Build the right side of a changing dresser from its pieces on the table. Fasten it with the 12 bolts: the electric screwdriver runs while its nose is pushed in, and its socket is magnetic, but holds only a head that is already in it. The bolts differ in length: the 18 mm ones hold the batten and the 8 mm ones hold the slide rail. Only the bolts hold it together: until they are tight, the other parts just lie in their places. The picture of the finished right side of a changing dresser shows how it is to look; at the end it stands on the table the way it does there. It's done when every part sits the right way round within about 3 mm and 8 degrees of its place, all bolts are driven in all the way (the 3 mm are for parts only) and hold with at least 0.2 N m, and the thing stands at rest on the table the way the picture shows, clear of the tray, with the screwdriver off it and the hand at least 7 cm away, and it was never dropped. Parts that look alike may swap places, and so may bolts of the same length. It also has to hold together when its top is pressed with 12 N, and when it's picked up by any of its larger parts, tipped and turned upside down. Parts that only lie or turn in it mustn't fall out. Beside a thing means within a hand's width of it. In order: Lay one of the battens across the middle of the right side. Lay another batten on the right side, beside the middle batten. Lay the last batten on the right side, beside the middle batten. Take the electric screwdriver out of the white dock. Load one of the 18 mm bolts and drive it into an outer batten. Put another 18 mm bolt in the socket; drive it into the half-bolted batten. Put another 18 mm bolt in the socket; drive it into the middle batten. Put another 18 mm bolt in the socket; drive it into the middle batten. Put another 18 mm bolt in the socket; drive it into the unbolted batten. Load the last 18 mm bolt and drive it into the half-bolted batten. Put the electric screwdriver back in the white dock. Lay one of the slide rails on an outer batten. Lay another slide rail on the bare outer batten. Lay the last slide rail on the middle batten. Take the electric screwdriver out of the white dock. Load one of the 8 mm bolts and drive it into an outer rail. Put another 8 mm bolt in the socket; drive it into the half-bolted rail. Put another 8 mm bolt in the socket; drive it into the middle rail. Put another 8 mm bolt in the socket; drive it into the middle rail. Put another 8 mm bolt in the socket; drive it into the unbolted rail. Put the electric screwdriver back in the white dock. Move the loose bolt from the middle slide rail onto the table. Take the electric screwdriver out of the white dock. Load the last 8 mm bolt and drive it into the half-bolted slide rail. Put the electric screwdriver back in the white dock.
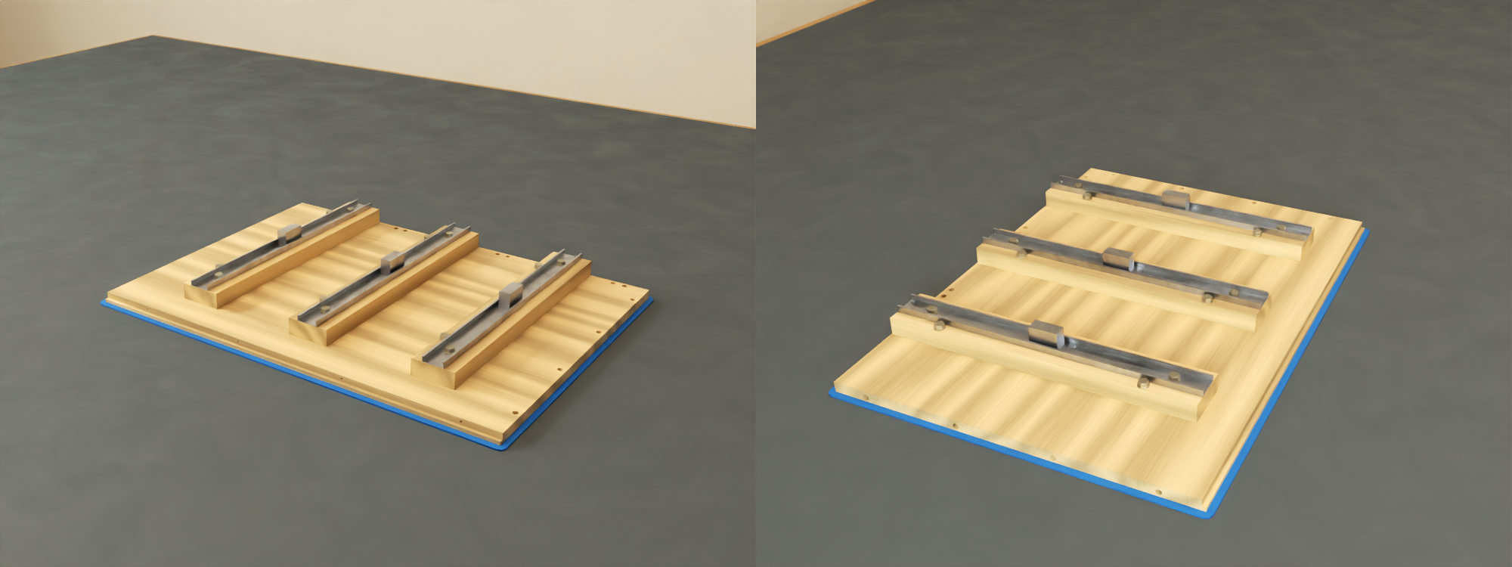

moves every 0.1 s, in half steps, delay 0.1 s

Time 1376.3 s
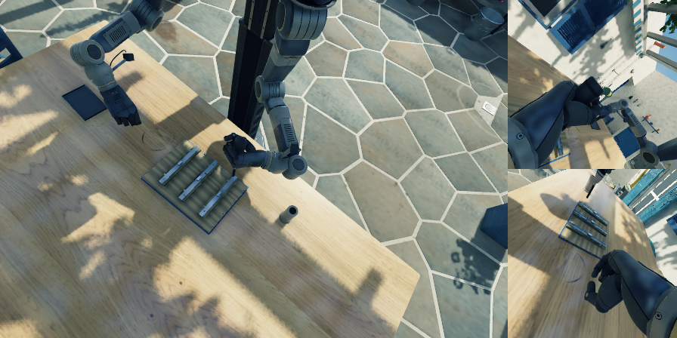C563 R426703383499600500567500426001t518535606i518560608m506544574r490541566l478540559e430663471 L506666352430493571570513570000t536436603i520464571m506466570r491470566l479471564e543671408

hold
hold
hold
hold
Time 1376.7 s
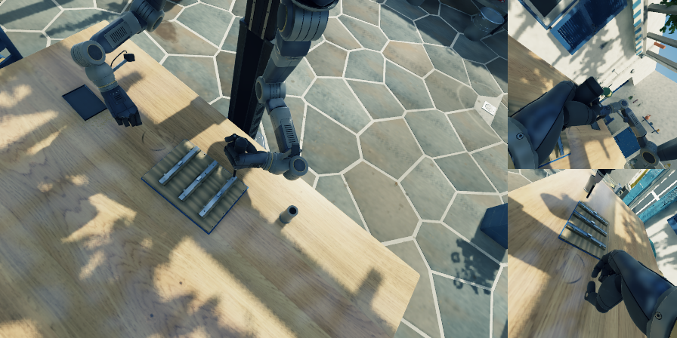C563 R426703383499600500567500426001t518535606i518560608m506544574r490541566l478540559e431663471 L506666352430492571570514570000t536436603i520464571m505466570r491470566l478471564e543671408

Lr499487492
L501502502
L499506504
L498512507l500488483
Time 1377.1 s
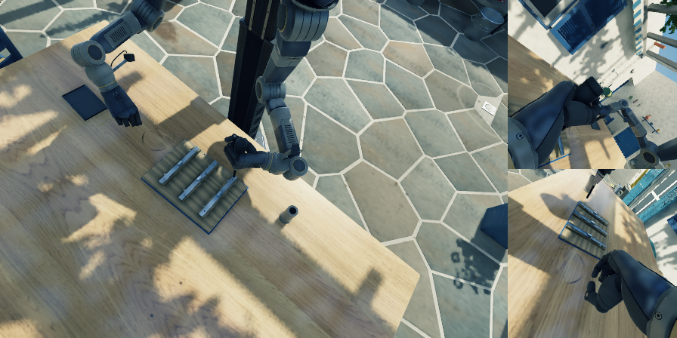C563 R426703383499600500567500426001t518535606i518560608m506544574r490541566l478540559e431663471 L506666352430492571570513570000t536436603i520464571m505466570r491470566l479471564e543671408

L498518507
L499520504m500490489
L501518502
L500512500
